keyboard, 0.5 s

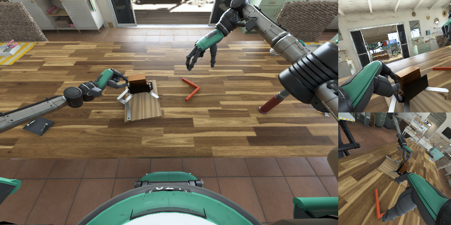R 147 317 461, -1 99 -11, -98 -3 -19, 96, tips 15 -10 124, 23 103 125, 7 104 125, -10 40 66, -21 39 60. L -215 387 430, 54 72 44, -5 54 -84, 0, tips 15 -36 124, 16 -57 126, 7 -45 63, -10 -42 56, -22 -41 51. Base. Head -1 49. Camera 506, 0 84 54, 100 0 0

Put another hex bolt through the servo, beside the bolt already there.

L> f1 x1 thumb 2 0 0
